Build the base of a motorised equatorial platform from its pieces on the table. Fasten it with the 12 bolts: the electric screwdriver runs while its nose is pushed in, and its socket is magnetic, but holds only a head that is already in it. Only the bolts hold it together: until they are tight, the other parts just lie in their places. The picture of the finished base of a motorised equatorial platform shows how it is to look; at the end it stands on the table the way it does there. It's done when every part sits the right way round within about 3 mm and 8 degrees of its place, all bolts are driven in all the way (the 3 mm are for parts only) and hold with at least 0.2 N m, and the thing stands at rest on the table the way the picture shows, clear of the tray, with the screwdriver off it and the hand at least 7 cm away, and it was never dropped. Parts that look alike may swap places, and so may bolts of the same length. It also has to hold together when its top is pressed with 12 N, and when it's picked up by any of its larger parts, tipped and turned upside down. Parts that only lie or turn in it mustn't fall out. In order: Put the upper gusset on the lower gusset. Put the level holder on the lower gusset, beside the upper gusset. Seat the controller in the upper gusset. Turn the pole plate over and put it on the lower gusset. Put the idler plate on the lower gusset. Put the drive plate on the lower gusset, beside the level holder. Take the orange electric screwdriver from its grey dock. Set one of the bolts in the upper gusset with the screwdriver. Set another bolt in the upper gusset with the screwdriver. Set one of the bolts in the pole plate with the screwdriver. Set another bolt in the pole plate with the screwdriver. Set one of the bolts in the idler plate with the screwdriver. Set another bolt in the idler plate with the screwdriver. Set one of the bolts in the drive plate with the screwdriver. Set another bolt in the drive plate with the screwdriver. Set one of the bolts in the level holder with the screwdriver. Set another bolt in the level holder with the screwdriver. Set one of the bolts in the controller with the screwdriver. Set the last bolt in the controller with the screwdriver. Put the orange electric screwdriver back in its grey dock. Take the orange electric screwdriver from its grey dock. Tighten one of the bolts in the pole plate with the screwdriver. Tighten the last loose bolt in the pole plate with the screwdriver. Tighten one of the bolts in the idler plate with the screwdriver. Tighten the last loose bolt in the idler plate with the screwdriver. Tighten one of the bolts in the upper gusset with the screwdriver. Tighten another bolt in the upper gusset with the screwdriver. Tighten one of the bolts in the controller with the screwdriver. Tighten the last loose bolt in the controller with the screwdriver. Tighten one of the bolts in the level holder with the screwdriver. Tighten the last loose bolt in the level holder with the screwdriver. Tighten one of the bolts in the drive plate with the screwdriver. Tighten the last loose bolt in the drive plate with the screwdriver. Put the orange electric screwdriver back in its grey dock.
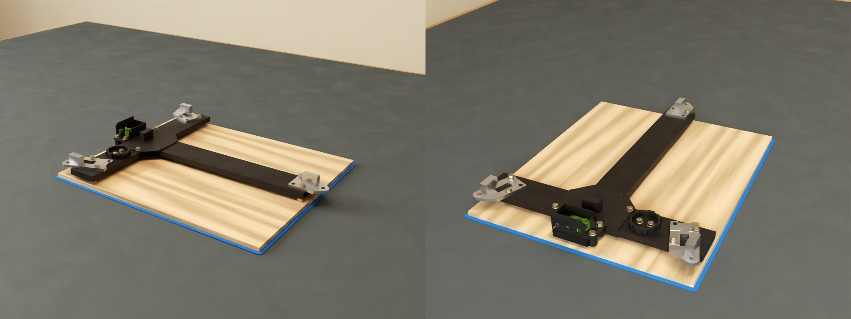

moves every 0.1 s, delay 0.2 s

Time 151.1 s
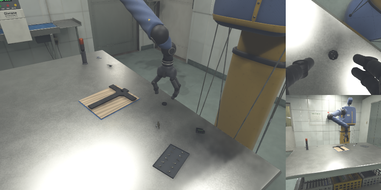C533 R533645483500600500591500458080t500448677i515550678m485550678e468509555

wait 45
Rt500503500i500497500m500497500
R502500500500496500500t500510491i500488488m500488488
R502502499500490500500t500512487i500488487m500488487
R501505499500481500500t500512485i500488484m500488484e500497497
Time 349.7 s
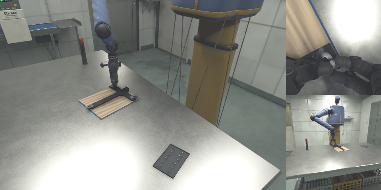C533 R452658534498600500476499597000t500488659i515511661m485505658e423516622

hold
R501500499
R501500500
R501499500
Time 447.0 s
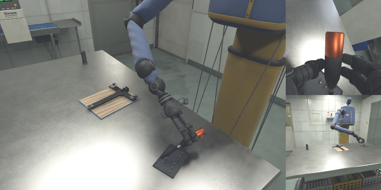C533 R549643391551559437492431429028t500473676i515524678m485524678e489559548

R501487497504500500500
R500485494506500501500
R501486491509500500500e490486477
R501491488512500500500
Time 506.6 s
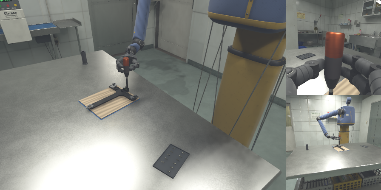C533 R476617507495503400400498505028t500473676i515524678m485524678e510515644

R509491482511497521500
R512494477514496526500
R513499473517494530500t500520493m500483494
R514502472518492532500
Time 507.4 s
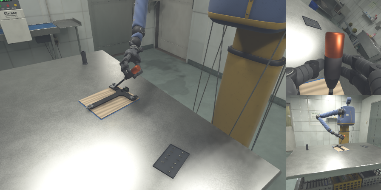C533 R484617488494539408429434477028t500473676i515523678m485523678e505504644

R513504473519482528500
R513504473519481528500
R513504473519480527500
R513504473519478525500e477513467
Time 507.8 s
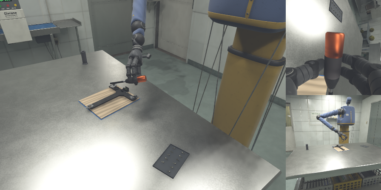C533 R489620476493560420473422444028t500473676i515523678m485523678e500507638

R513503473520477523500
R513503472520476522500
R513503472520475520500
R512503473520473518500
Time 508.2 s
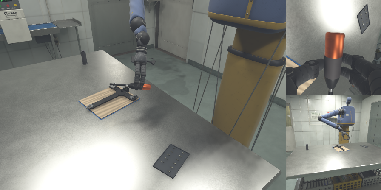C533 R494623465490577437523440423028t500473676i515523678m485523678e490514623

R512503473520473517500e468509430
R512504472520473515500
R512503473520473512500
R512502474520473511500e480505416
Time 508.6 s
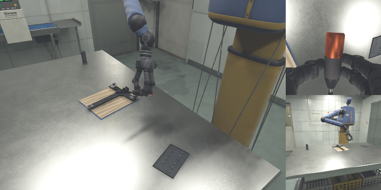C533 R499627453488591459571479432028t500473676i515523678m485523678e475522589

R512502474520473510500
R512502474520473508500
R512502474521472506500
R512502473521471505500
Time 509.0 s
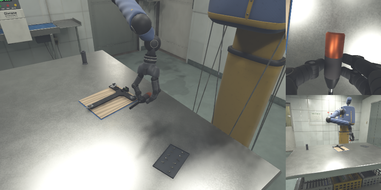C533 R503628442487597480594506466028t500473676i515523678m485523678e467522554

R512503473520472503500
R513503474519473501500e507485419
R512503474519474500500e508471418
R511502474519474499500e512465417
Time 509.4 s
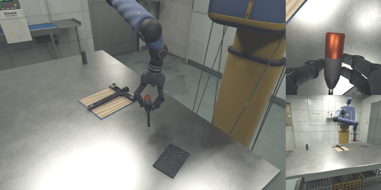C533 R507630432486599500599514507028t500473676i515523678m485523678e467520526

R512503475518475497500e518467420
R512504475518475496500e524473425
R510505474518476495500e530477428
R511508476516479494500e534480433
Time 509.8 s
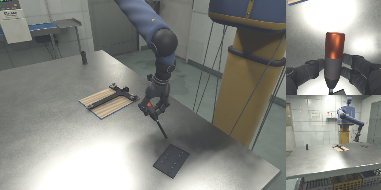C533 R511633421483596523585502553028t500473676i515523678m485523678e475504483

R511511479513482495500e536481439
R508511486509487496500e530487456
R506511491505492498500e521496472
R502508496502496499500e512498485
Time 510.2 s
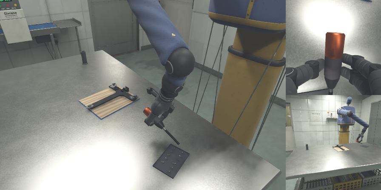C533 R515638412483591538567483572028t500473676i515523678m485523678e490497457

R501505499e507497491
R500501500
hold
hold
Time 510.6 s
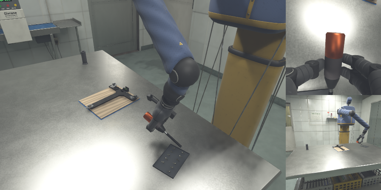C533 R515641411482590539564480574028t500473676i515523678m485523678e493496453

hold
hold
hold
Rt500520492
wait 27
R500500498e503498496
R499504495499499500500e505496493
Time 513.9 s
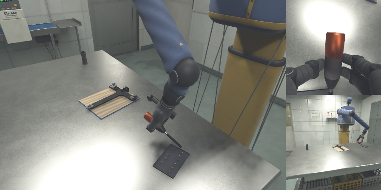C533 R515641411482590539564481574028t500473676i515523678m485523678e493496453

R500506494e507497492
R500506495e508498492
R500505496
R501503497
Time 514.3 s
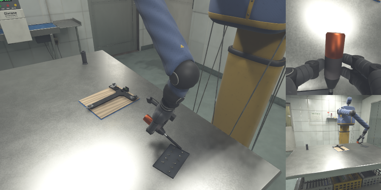C533 R514644410482591538563481575028t500473676i515523678m485523678e496494449

R502500498
R503498499
R504498499
R504498498
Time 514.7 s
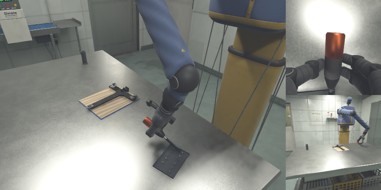C533 R514646408482591538563481575028t500473676i515523678m485523678e497495449

R504498498
R504498498
R504498498
R504498497
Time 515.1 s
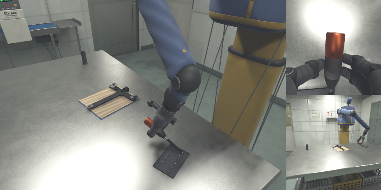C533 R516646408482591538563481575028t500473676i515523678m485523678e497495448

R505499497
R505500497
R505500497500499500500
R505499497
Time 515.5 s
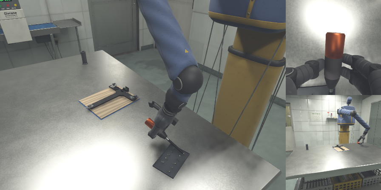C533 R517646407482591538563481575028t500473676i515523678m485523678e498496447

R500498492500494500500
R494497485500488500500
R491497478500482500500
R492497473500478500500e514497486
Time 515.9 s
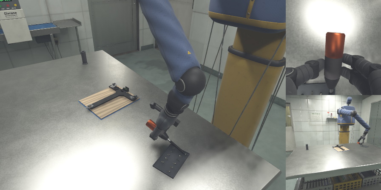C533 R517647405481591537560481578028t500473676i515524678m485523678e500496446

R494497469499473500500e513500488
R496498466499470500500e509508494
R500497468499471501500e506510497
R503499473499474501500e503512500
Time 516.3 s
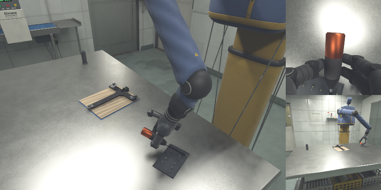C533 R513646393470591529532480593028t500473676i515523678m485523678e505494440

R505497475499476501500
R506498478499477500500e503502498
R506498485499485500500
R503498495499494500500e498505502
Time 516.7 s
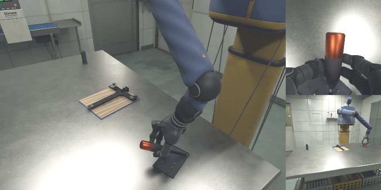C533 R514646379460591513488481597027t500473676i515523678m485523678e508497438

hold
hold
hold
hold
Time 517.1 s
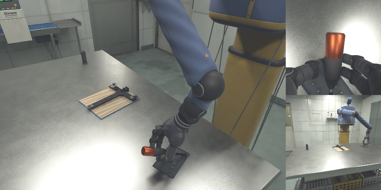C533 R514646376459591509479481596027t500473676i515523678m485523678e508497439

hold
R503498499500498500500
R503499497500496500500e499508503
R503499497500496500500e498511505
R503499499500497500500e498510505
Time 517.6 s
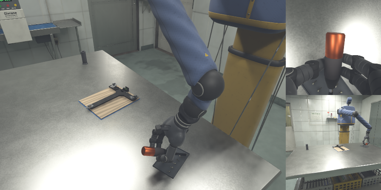C533 R515646376460591508478481596027t500473676i515524678m485523678e508497439

R504498500
hold
R503497500m500484494
R503498500
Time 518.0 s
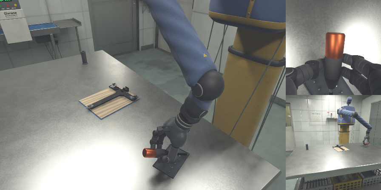C533 R515647375459591507474481595027t500473676i515524678m485523678e507500441

R501498500
Rm500484495
hold
hold
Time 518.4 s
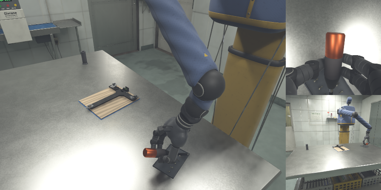C533 R516646375459591507474481595027t500473676i515523678m485523678e507500441

hold
hold
hold
hold
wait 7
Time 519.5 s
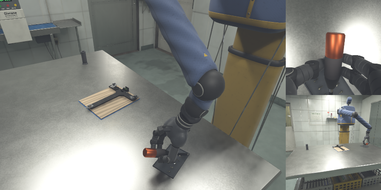C533 R516646375459591507474481595028t500473676i515524678m485523678e507500441

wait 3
R502498499500498501500
R505499493500492501500
R509499486500487501500e504506499
R511498484500485501500e501510502
R510498487499486500500
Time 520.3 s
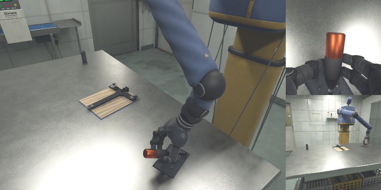C533 R516647373458591504469481593028t500473676i515524678m485523678e507500440

R506498494496490498500e485508515
R503498500493494496500e473512530
R500499503490494493500
R500499503487493491500
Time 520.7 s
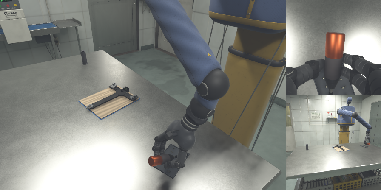C533 R519646367459591495452483586028t500473676i515524678m485523678e505502443

R500499504486493491500
R500499504486493491500
R501499503486492491500
R501499503486492491500
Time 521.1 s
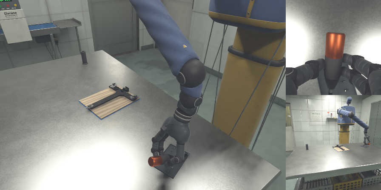C533 R519646367472592474442506581027t500473676i515524678m485523678e487502463

R501499503486493490500
R501499503486493490500
R500499503486492491500
R500500502486492491500e484522548
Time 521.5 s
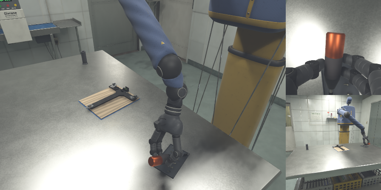C533 R519647368487588454436528571027t500474676i515524678m485523678e476503481

R500500502486492490500e487531553
R499499503486492490500
R500499503485493491500
R500500502485493491500
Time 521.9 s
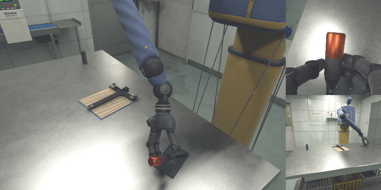C533 R519647368505578437434549556027t500474676i515524678m485524678e471512499

R499500501486492491500
R499499501486493492500i500484495
R499499502488494493500
R500499502492496495500
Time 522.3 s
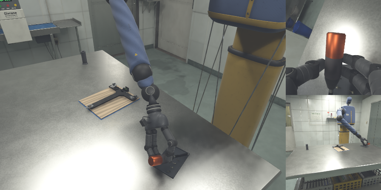C533 R519646368521562425436567537027t500474675i515524678m485524678e471521510

R501499500498500499500
R502498499504503503500
R502497499509505506500t500519493
R502497499511506508500
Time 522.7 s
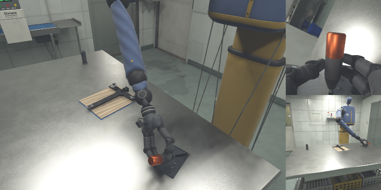C533 R519647368526556421438572530027t500474675i515524678m485524678e471522512

R503497499512507508500
R503497499512507508500
R502497500510505507500
R501496499508504505500m500483494
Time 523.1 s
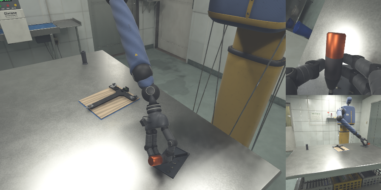C533 R519647368515568428435561545027t500474675i515524678m485524678e470517506

R501496499505503503500
R501495499i500484494
R498492499
R494491499
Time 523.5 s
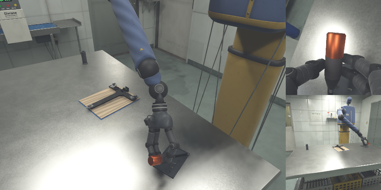C533 R519646368505576436434551556027t500474675i515524678m485524678e471512500

R491492499
R490494499
R492496500
R496498500
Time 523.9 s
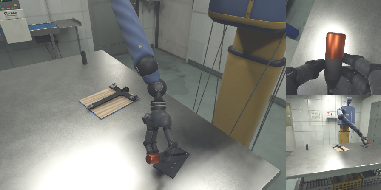C533 R515643368505577436434550556027t500474675i515524678m485524678e470510501

R499499500
hold
hold
hold
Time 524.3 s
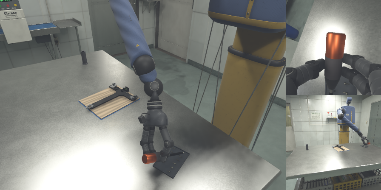C533 R513643368505577436434551556027t500474675i515524678m485524678e470510501

hold
hold
hold
hold
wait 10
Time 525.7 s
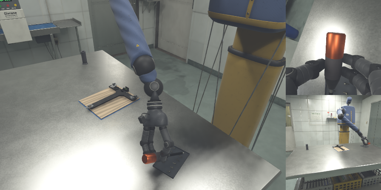C533 R513643368505577436434550556027t500474675i515524678m485524678e470510501

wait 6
Ri500484494
hold
hold
hold
Rt500518494
hold
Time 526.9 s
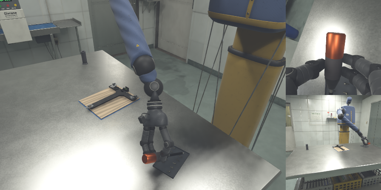C533 R513643368505577436434550556027t500474675i515524678m485524678e470510501

hold
Rt500519493
hold
hold
hold
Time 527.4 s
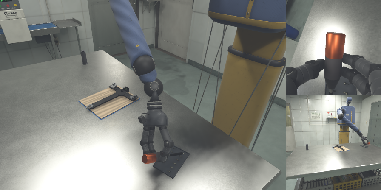C533 R513643368505577436434550556027t500474676i515524678m485524678e470510501

hold
hold
hold
hold
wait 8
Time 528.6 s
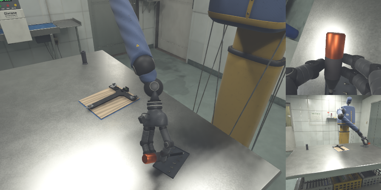C533 R513643368505577436434550556027t500474676i515524678m485524678e470510501

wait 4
R501497500
R501494500
R501490500
R501484500
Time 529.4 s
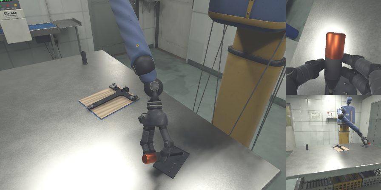C533 R513643368505577436434550556027t500474676i515524678m485524678e470510501

R499479502500502499500e495487503
R497476506500506497500
R496477511500511493500
R492481517499517489500
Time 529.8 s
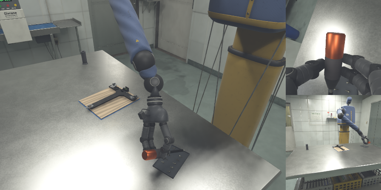C533 R513637368504576436435551556027t500474676i515524678m485524678e468506502

R489485524497523485500
R489490532496529481500
R489493536495533478500e498524557
R490495538494534477500
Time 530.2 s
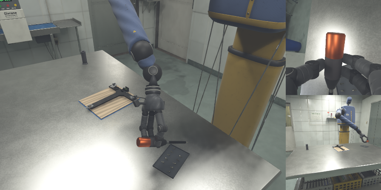C533 R508629377499575433467563570027t500474676i515524678m485524678e464509522

R490495538493533476500
R490495538492533476500
R490495537491532476500e511521558
R489495536490532476500
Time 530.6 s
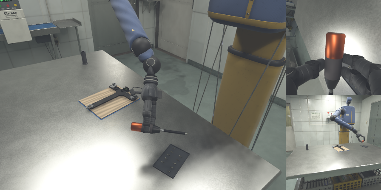C533 R503627392491571430520570569027t500474676i515524678m485524678e465517542

R487494536488532475500m500483494
R489495536487530475500e516515554
R489495537486530474500
R490495537486530474500
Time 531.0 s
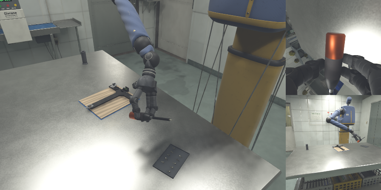C533 R498625408481566427572559535027t500474676i515524678m485524678e471526566

R491495537485529474500
R491494536483528474500e520506545
R491493536482527474500i500485495
R490495535482526473500
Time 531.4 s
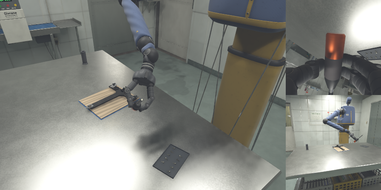C533 R492624425473560424596526487027t500474676i515524677m485523678e479531588

R489496534481525473500
R489495534480525473500e518499534
R489494534480524472500
R488494534479522472500
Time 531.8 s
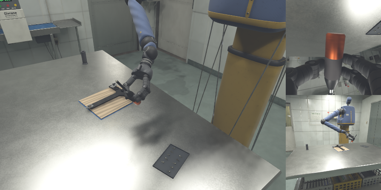C533 R487621440465552422583478449027t500474676i515524677m485523678e488532605

R488494535478521473500
R489493535477521472500e516493527
R489492535476520472500
R488491535476519472500
